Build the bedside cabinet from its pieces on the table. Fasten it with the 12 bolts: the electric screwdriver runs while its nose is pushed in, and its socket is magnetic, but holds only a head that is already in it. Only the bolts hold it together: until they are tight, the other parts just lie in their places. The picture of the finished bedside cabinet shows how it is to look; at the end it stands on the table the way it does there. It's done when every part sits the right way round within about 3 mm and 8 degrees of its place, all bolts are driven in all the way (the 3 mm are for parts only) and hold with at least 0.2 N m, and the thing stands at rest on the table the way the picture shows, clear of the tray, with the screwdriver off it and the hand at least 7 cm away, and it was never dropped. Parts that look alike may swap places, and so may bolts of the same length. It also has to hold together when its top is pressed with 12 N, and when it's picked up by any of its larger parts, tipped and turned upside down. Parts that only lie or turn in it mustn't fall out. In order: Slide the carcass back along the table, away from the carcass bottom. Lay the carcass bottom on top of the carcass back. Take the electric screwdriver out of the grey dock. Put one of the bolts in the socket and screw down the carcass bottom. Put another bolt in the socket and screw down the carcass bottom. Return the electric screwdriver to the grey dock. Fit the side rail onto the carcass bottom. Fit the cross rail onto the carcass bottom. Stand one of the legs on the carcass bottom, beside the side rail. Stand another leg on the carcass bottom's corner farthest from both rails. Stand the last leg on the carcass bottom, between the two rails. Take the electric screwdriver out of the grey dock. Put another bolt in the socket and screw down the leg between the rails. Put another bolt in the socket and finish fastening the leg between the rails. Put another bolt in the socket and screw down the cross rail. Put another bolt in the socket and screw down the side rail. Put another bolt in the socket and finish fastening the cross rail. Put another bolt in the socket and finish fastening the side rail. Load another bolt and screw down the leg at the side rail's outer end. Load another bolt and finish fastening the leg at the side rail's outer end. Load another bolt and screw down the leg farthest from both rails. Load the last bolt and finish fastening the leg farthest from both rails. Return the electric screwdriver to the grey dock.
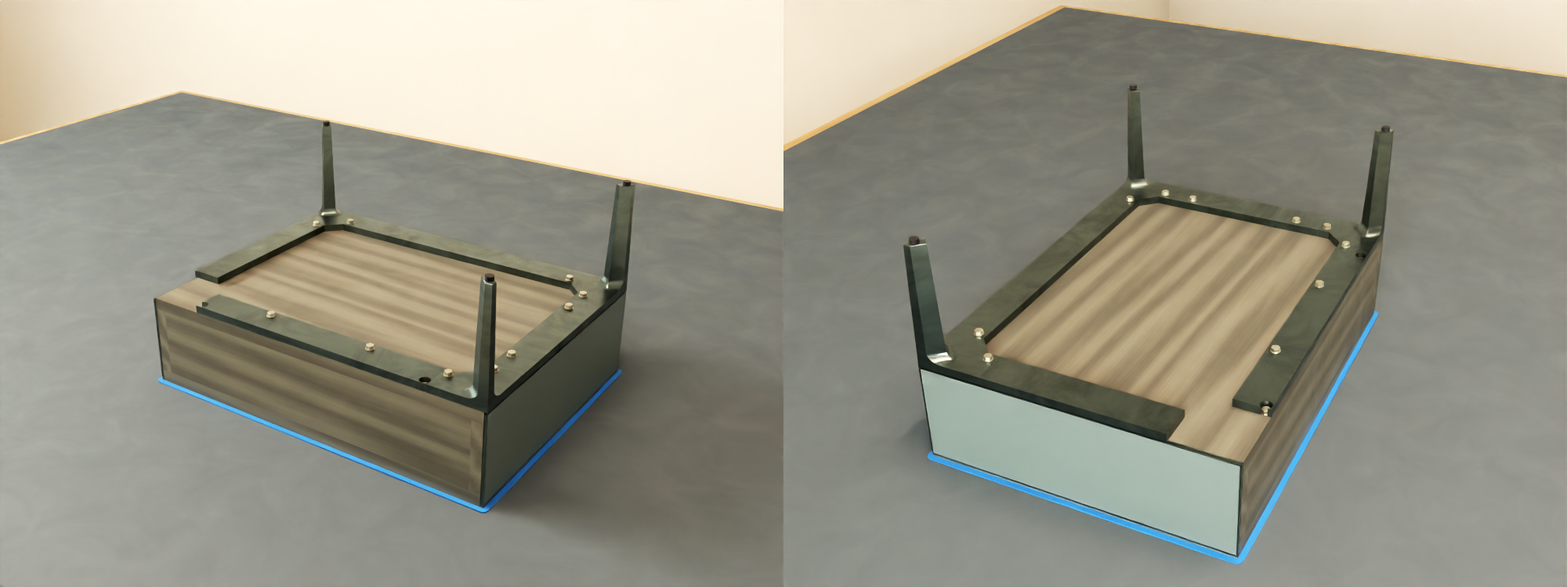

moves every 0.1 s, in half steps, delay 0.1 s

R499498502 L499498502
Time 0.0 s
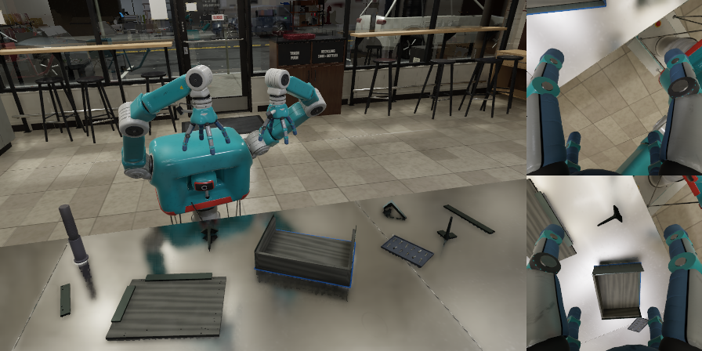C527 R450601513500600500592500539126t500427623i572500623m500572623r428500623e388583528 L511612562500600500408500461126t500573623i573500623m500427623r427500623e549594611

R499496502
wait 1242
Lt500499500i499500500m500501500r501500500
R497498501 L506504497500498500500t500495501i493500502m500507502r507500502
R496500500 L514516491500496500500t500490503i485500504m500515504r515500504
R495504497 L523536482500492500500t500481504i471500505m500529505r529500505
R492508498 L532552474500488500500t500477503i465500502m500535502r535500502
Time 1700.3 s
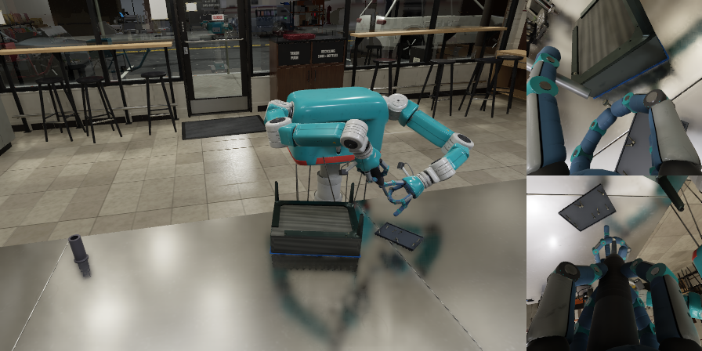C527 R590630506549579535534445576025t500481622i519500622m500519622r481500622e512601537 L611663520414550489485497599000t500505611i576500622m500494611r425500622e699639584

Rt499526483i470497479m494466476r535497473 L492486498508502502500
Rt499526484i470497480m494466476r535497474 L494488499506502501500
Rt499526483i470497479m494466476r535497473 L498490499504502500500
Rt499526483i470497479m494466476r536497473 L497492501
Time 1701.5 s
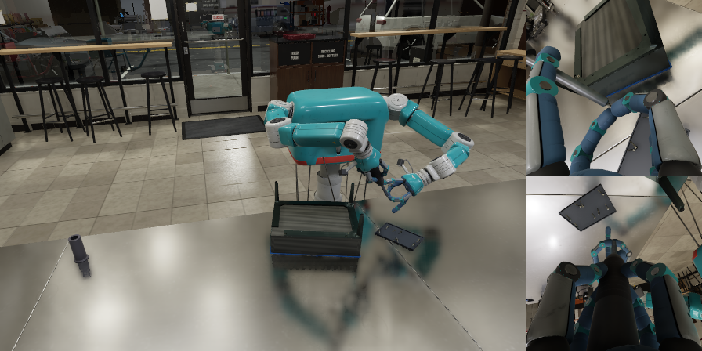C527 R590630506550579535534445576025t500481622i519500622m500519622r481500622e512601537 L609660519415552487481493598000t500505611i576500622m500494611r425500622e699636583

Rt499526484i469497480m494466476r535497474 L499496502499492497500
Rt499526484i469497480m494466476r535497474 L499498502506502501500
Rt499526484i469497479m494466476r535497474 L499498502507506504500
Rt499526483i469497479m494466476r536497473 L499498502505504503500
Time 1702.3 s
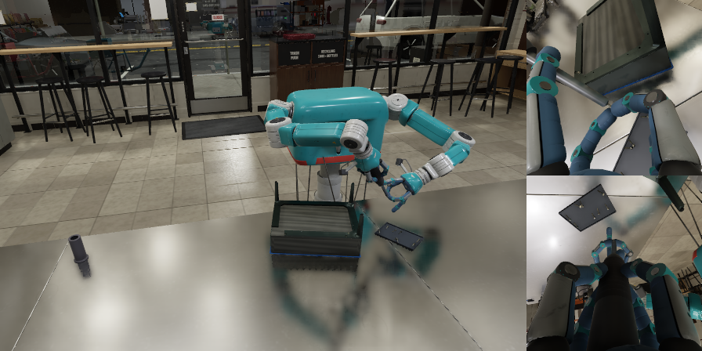C527 R590630506549580535534445576025t500481622i519500622m500519622r481500622e512601537 L609660519416552487479490597000t500505611i576500622m500494611r425500622e699636582

Rt499526484i469497479m494466476r535497473
Rt499526484i469497479m494466476r536497473
Rt499526484i469497479m494466476r536497473
Rt499526483i469497479m494466476r535497473
Rt499526484i469497479m494466476r535497474
Rt499526484i469497479m494466476r535497473
Rt499526484i469497479m494466476r536497473
Rt499526484i469497479m495466476r536497473
Rt499526483i469497479m495466476r535497473
Rt499526484i469497479m495466476r535497474
Rt499526484i469497479m495466476r535497474
Rt499526484i469497479m495466476r536497473
Rt499526484i469497479m495466476r536497473
Rt499526483i469497479m495466476r535497473
Rt499526484i469497479m495466476r535497474
Rt499526484i469497479m495466476r535497474
Rt499526484i469497479m495466476r536497473
Rt499526484i469497479m495466476r536497473
Rt499526483i469497479m495466476r535497473
Rt499526484i469497479m495466476r535497474
Rt499526484i469497479m495466476r535497474
Rt499526484i469497479m495466476r536497473
Rt499526484i469497479m495466476r536497473
Rt499526483i469497479m495466476r535497473
Rt499526484i469497479m495466476r535497474
Rt499526484i469497479m495466476r535497474
Rt499526484i469497479m495466476r536497473
Rt499526484i469497479m495466476r536497473
Rt499526484i469497479m495466476r535497473
Rt499526484i469497479m495466476r535497474
Rt499526484i469497479m495466476r535497474
Rt499526484i469497479m495466476r536497473 L499498502t500497498m500505497
Rt499526484i469497479m495466476r536497473 Lt500499499m500501499
Rt499526484i469497479m495466476r536497473 Lt500501500m500499500
Rt499526484i469497479m495466476r535497474 Lt500503500m500497500
Rt499525484i469497479m495466476r535497474 Lt500504500m500496500
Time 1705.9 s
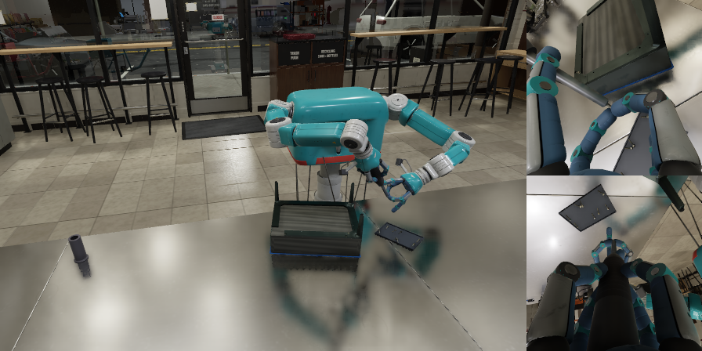C527 R590630506549580535534445577025t500481622i519500622m500519622r481500622e512601537 L609660519416552487479490597000t500506611i576500622m500494611r425500622e699636582

Rt499526484i469497479m495466476r535497473 Lt500506500i503500499m500494500r497500499
Rt499526483i469497479m495466476r536497473 Lt500506500i509500495m500494500r490500495
Rt499526483i469497479m495466476r535497473 Li512500493r485500492
Rt499526484i469497479m495466476r535497474 Li520500486r486500492
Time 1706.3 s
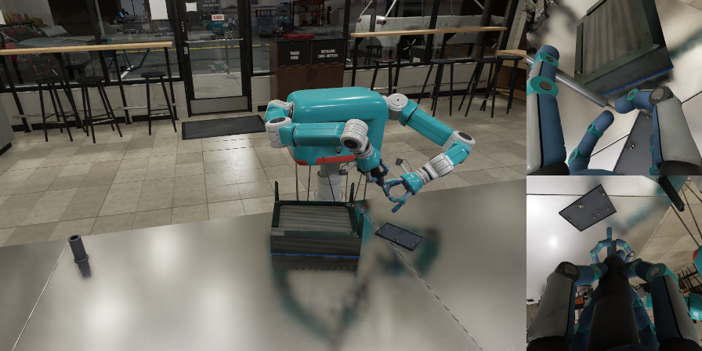C527 R590630506549580535534445577025t500481622i519500622m500519622r481500622e512601537 L609660519416552487479490597009t500511611i578500621m500489611r422500621e699636582

Rt499526483i469497478m495466476r535497473 Li517500487r488500492
Rt499526483i469497479m495466476r535497474 L499496502498500499500i516500487r492500494
Rt499527483i469497479m495466476r535497474 L500492500496502500500i515500486
Rt499526483i469497479m495466476r535497474 L500492500492504503500i515500486
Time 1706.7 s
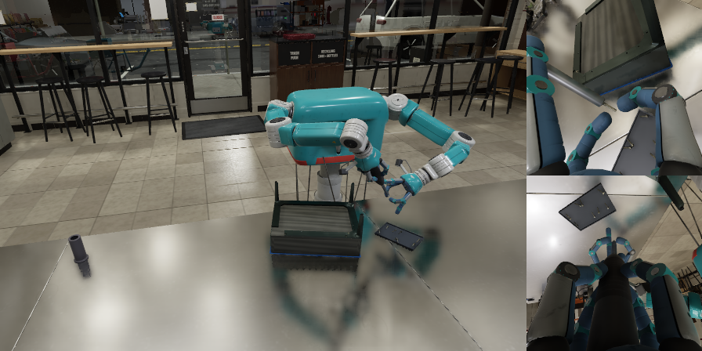C527 R590629506550579535534445576025t500481622i519500622m500520622r481500622e512600537 L609661519416553487479491597014t500514611i588500615m500486611r406500611e699636582

Rt499526483i469497479m495466476r535497474 L497492501492504503500i516500485
Rt499525484i469497479m495466476r536497473 L499492502492504503500r499500499
R499492502t499525484i469497479m495466476r536497473 L501500503i500500499
R497490501t499526484i469497479m495466476r536497473 L503504504i495500505
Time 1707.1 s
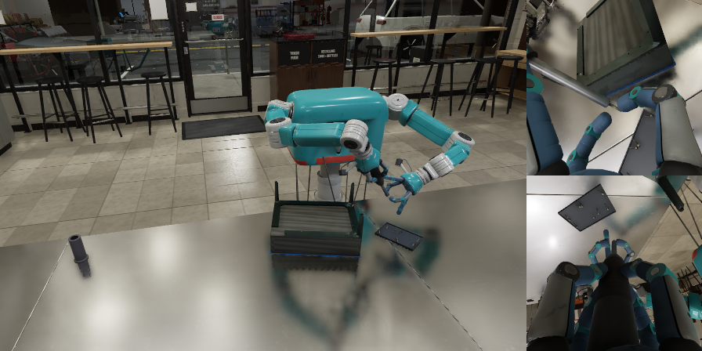C527 R590630506549579535534445576025t500481622i519500622m500519622r481500622e512601537 L609660519415551487482496598014t500514611i603500602m500486611r405500609e699637583

R496486498t499526483i469497479m495466476r535497473 L504506505
R495484497t499526483i469497478m495466476r535497473 L506506505r498500498
R495482497t499525484i469497479m495466476r536497473 L505506507
R491480495t499525484i469497479m495466476r536497473 L507506508
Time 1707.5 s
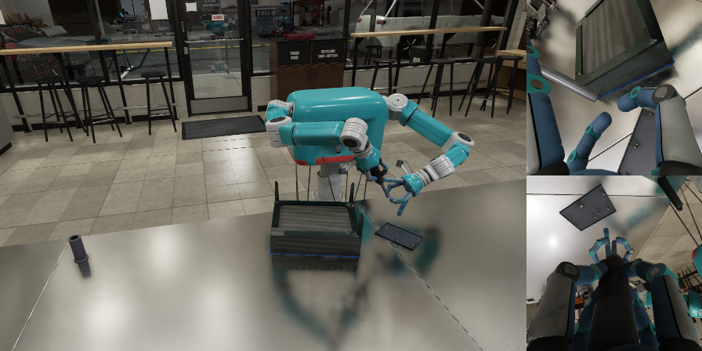C527 R590628506549579535534445576025t500481622i519500622m500519622r481500622e512600537 L609662519415551487482496598014t500514611i595500609m500486611r405500610e699637584

R488478494t499526484i469497479m495466476r536497473 L509510509503498499500
R484478492496500503500t499526483i469497479m495466476r535497473 L508514506510492498500
R482476491493500510500t499526483i469497478m495466476r535497473 L504512505523480494500
R480474490486500518500t499525484i469497479m495466476r536497473 L503508504536470492500
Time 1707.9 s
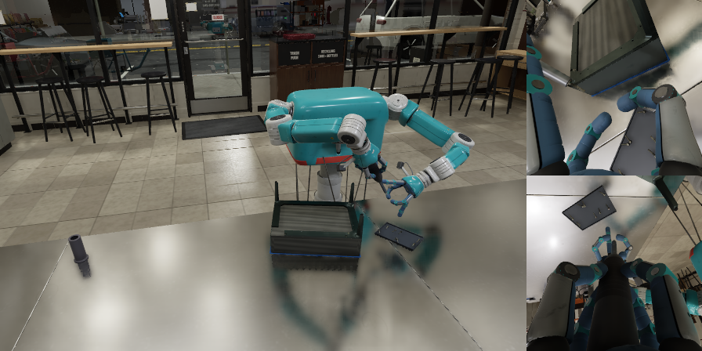C527 R587625504549580534534446577025t500481622i519500622m500519622r481500622e512598537 L611664521416552486480493598014t500514611i595500610m500486611r405500610e700638585

R479472489483500525500t499525484i469497479m495466476r536497473 L502506501545464492500
R477472488481500528500t499526484i469497479m495466476r536497473 L503508499550460490500
R480472487479500527500t499526483i469497478m495466476r536497473 L504510500550458490500
R480472487479500527500t499526483i469497478m495466476r536497473 L504510502550458490500t500499500i501500499m500501500r499500499
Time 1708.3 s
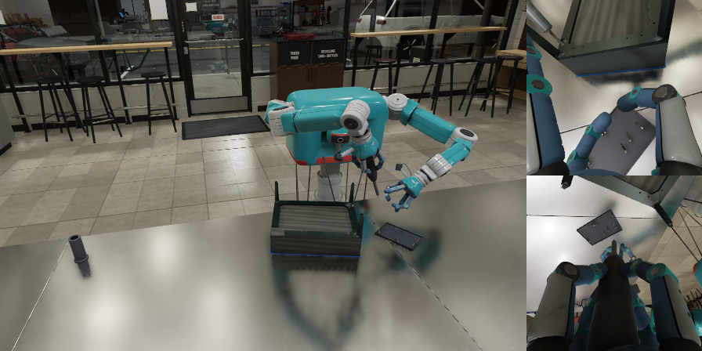C527 R581620500532592522543465583025t500481622i519500622m500520622r481500622e516588539 L612667520425564484451462578014t500514611i595500610m500486611r405500610e701630582

R480470487481500528500t499526484i469497479m495466476r535497473 L502508501550458490500t500497498i500500499m500504497r500500499
R478472486481500528500t499525484i469497479m495466476r536497473e520462513 L501510498548458489500t500495497i497500502m500507495r503500502
R480482487480500526500t499526484i469497479m495466476r536497473 L503510499548458489500t500500501i503500497m500500501r497500497
R482496491484500521500t499526483i469497478m495466476r536497473 L503510499546454490500i503500497r497500497
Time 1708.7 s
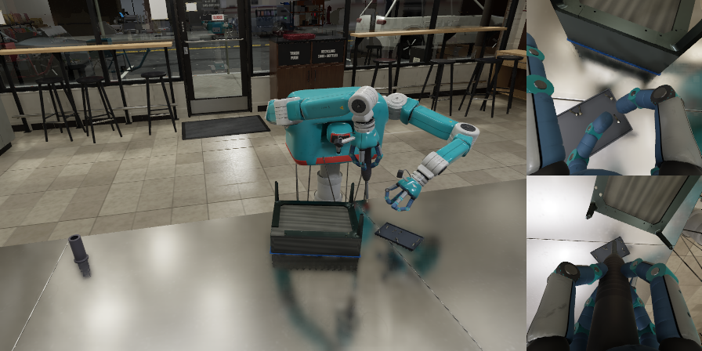C527 R577615497514599510548485587025t500481622i519500622m500520622r481500622e519582541 L613670520433573486430445546008t500511609i592500612m500490609r408500612e699625579

R487522495490500515500t499526483i469497478m495466476r535497473 L503512499540450489500t500502502i504500497m500497503r493500494
R494546499493500510500t499526483i469497478m495466476r535497473 L503510499536446487500i503500497
R499568502t499526484i469497479m495466476r535497474 L500510500534444486500r497500497e485468481
R501574503t499526483i469497478m495466476r536497473e485534490 L500510500533444488500i503500497r499500499
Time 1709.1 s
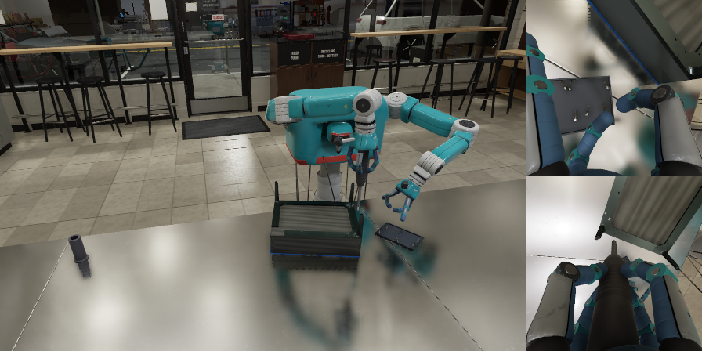C527 R574622494501600500549499587025t500481622i519500622m500520622r481500622e518584540 L614674520446583488417445492011t500512611i592500612m500488611r404500609e695618574

R499562502t499526484i469497479m495466476r536497473 L503510499533446488500
R499540502t499526483i469497478m495466476r536497473 L503508499534446486500i503500497
R499524502t499526484i469497479m495466476r535497474 L502510501532444485500
R499512502t499526483i469497478m495466476r535497473 L502512501532444487500t500499500m500501500
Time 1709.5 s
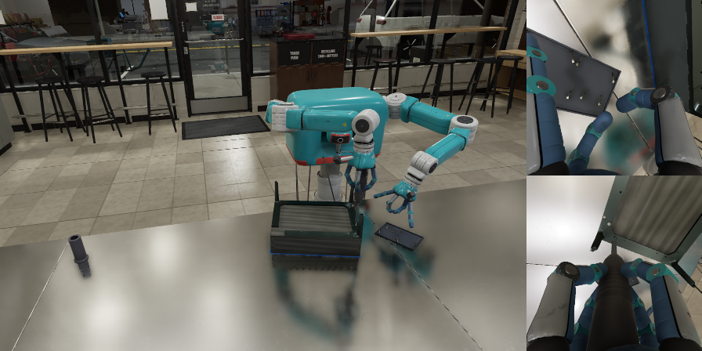C527 R574636494501600500549499587025t500481622i519500622m500520622r481500622e516589539 L614677519459591490425461446011t500512611i591500613m500488611r404500609e690614570

Rt499526483i469497478m495466476r536497473 L504512500527442487500
Rt499526484i469497479m495466476r536497473 L504512502523440487500
Rt499526483i469497478m495466476r536497473 L504510502516438486500
Rt499526483i469497478m495466476r535497473 L502510501515438485500
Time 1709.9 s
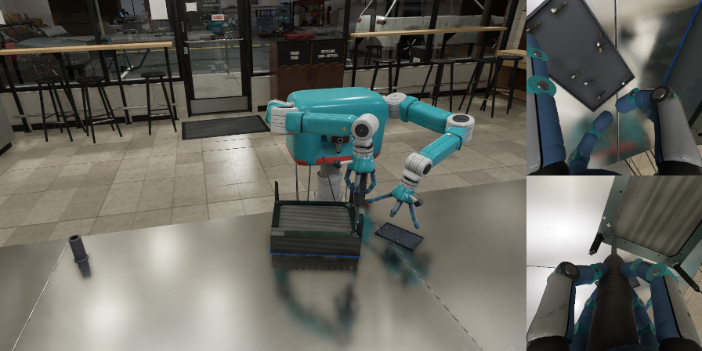C527 R574637494502600500549499587025t500481622i519500622m500520622r481500622e515590538 L615680519470595493450479416009t500511611i591500613m500489611r404500609e686612567

Rt499526483i469497478m495466476r535497473 L502510501513438484500
Rt499526483i469497478m495466476r535497473 L502512501513438484500
Rt499526484i469497479m495466476r536497473 L503510499513438484500
Rt499526484i469497479m495466476r536497473 L502510501513438484500t500499499i505500495m500501499
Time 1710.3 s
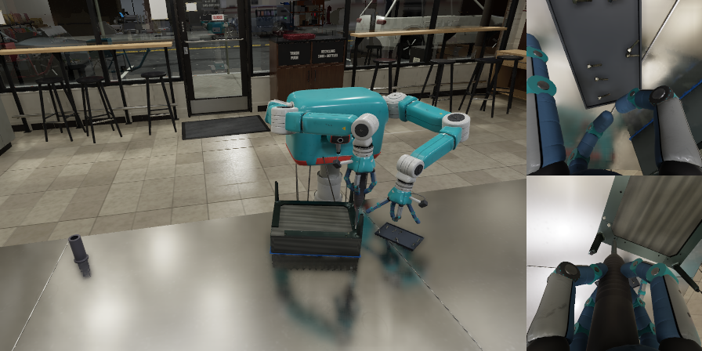C527 R574637494502600500549499587025t500481622i519500622m500520622r481500622e515590538 L616683519487599494499493400009t500511611i591500613m500489611r404500609e678610563

Rt499526483i469497478m495466476r536497473 L501510498512442486500t500497498i504500497m500504497r502500502
Rt499526483i469497478m495466476r535497473 L501508498511450488500t500495497i501500499m500507496r505500504
Rt499526483i469497478m495466476r535497473 L502504501506464492500i497500502m500506496r505500504
Rt499526483i469497478m495466476r536497473 L502500501503480495500t500502502i504500497m500498503r498500498
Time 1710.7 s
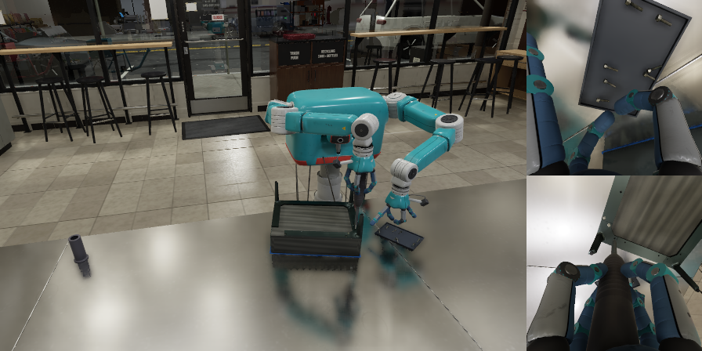C527 R574637494502600500549499587025t500481622i519500622m500520622r481500622e515590538 L617686518498600500538500408001t500508609i592500612m500493608r407500611e672611561

Rt499526484i469497479m495466476r536497473 L502498501502492496500m500496503
Rt499526483i469497478m495466476r536497473
Rt499526483i469497478m495466476r535497473
Rt499526483i469497478m495466476r535497473 Lm500499501
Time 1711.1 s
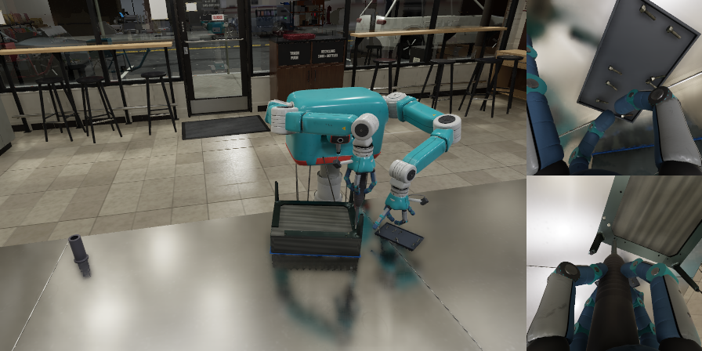C527 R574637494502600500549499587025t500481622i519500622m500520622r481500622e515590538 L617686518500600501544500410007t500510611i596500609m500490611r404500608e671611561

Rt499526483i469497478m495466476r536497473
Rt499526484i469497479m495466476r536497473
Rt499526483i469497478m495466476r536497473
Rt499526483i469497478m495466476r535497473
Rt499526483i469497478m495466476r535497473
Rt499526483i469497478m495466476r536497473
Rt499526484i469497479m495466476r536497473
Rt499526483i469497478m495466476r536497473
Rt499526483i469497478m495466476r535497473
Rt499526483i469497478m495466476r535497473
Rt499526483i469497478m495466476r536497473
Rt499526484i469497479m495466476r536497473
Rt499526483i469497478m495466476r536497473
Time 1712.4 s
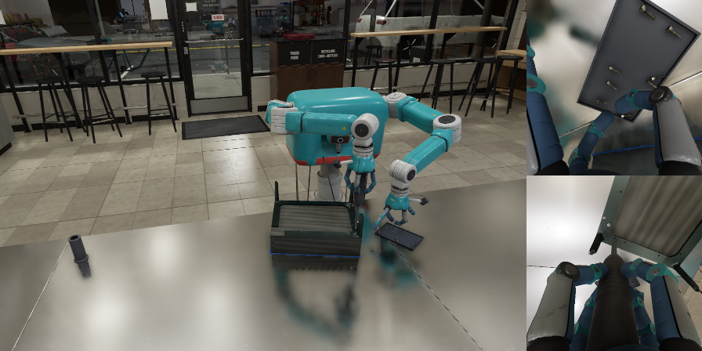C527 R574637494502600500549499587025t500481622i519500622m500520622r481500622e515590538 L617686518500600501543500410007t500510611i596500609m500490611r404500608e671611561

Rt499526483i469497478m495466476r535497473
Rt499526483i469497478m495466476r535497473
Rt499526483i469497478m495466476r536497473
Rt499526484i469497479m495466476r536497473
Rt499526483i469497478m495466476r536497473
Rt499526483i468497478m495466475r535497473
R498496504t499526483i468497478m495466475r535497473
R495500504t499526483i468497478m495466475r536498473
R495500502t499526483i468497478m495466476r536498473
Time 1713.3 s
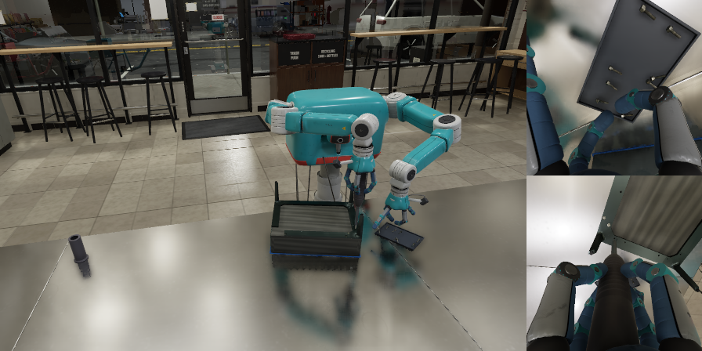C527 R574637494502600500549499587025t500481622i519500622m500520622r481500622e515590538 L617686518500600501543500410007t500511611i596500609m500490611r404500608e671611561

R497498501t499526483i468497478m495466475r535498473
R499498502t499526483i468497478m495466475r535498473
R498498504t499526483i468497478m495466475r535498473
R498498504t499526484i468497478m495466476r536498473
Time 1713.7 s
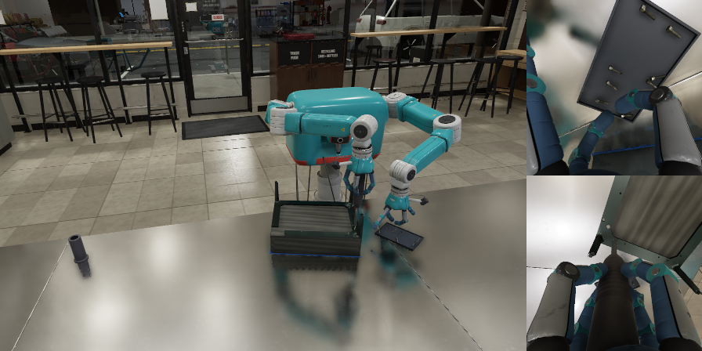C527 R573638494502600500549499587025t500481622i519500622m500520622r481500622e514591538 L617686518500600501543500410007t500510611i596500609m500490611r404500608e671611561

Rt499526484i468497478m495466476r536498473
R501498503t499526483i468497478m495466475r535498473
Rt499526483i468497478m495466475r535498473
R499500502t499526483i468497478m495466475r536498473
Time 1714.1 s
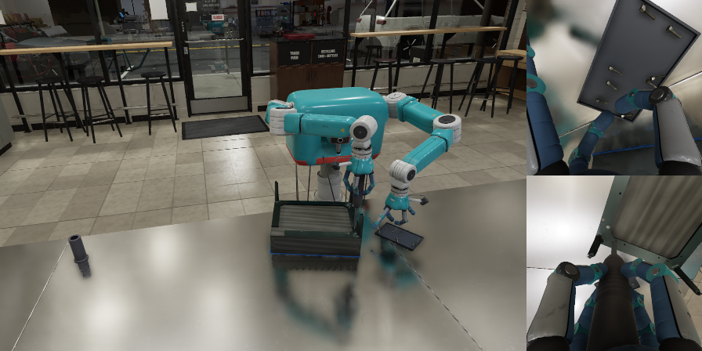C527 R573639494502600500549499587025t500481622i519500622m500520622r481500622e514591538 L617686518500600501543500410007t500510611i596500609m500490611r404500608e671611561

R501502503t499526483i468497478m495466476r536498473
R500502504t499526483i468497478m495466476r535498473
R500502504t499526483i468497478m495466475r535498473
R498502504t499526483i468497478m495466475r535498473
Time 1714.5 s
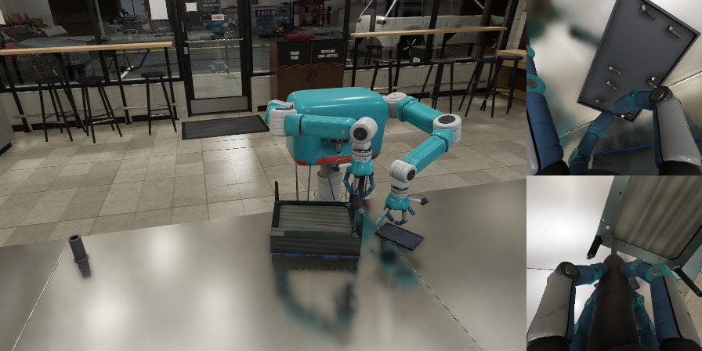C527 R573640495502600500549499587025t500481622i519500622m500520622r481500622e514592538 L617686518500600501543500410007t500511611i596500609m500490611r404500608e671611561

R499502502t499526484i468497478m495466476r535498473
Rt499525484i468497478m495466476r535498474
R501500503t499526484i468497479m495466476r535498474
Rt499526483i468497478m495466475r535498473 L499498502
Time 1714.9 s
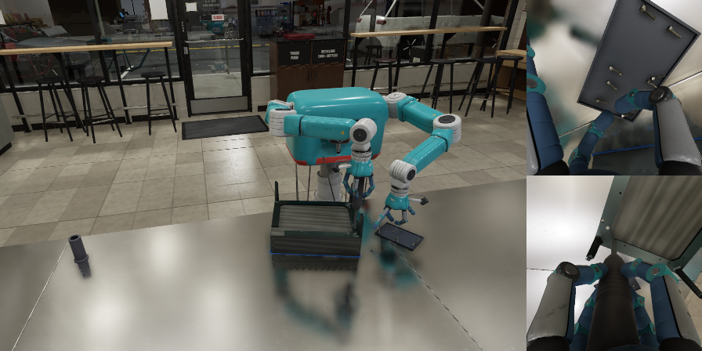C527 R573641495502600500549499587025t500481622i519500622m500520622r481500622e514592538 L617686518500600501543500410007t500510611i596500609m500490611r404500608e671611561

R499496502t499526484i468497479m495466476r535498474
Rt499525484i468497478m496466476r535498474
Rt499526484i468497478m496466476r535498474
Rt499526483i468497478m496466475r535498473
Rt499526483i468497478m496466475r535498473
Rt499526484i468497478m496466476r535498474
Rt499526484i468497478m496466476r535498474
Rt499526484i468497478m496466476r535498474
Rt499526484i468497478m496466476r535498474
Rt499526484i468497478m496466476r535498474
R501500503t499526484i468497478m496466476r535498474
R501506503t499526483i468497478m496466475r535498473
R501508503t499525484i468497478m496466476r535498473
R499510502t499525484i468497478m496466476r535498474
